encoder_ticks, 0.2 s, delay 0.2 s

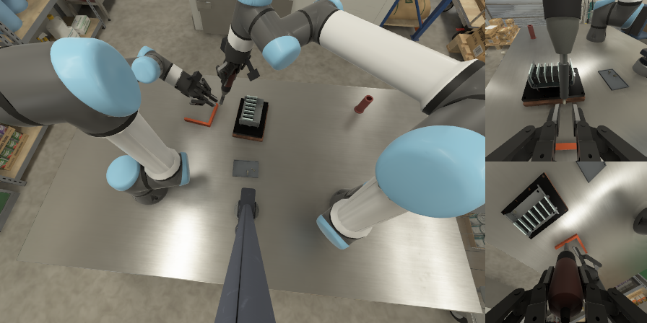R joints 40 10 91 114 80 -8, 416 104 302, 5 28 -96, -75 64 14, 36. L joints -15 0 130 96 42 49, 428 193 149, -17 -82 -55, -98 20 1, 18. Camera -104 6 838, 36 4 -93, 10 -100 0
2500,2160,3081,3341,2960,1960,36,1879,2053,3521,3142,2522,2601,18

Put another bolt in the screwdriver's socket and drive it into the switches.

2500,2159,3081,3341,2959,1960,27,1886,2037,3483,3040,2615,2290,18
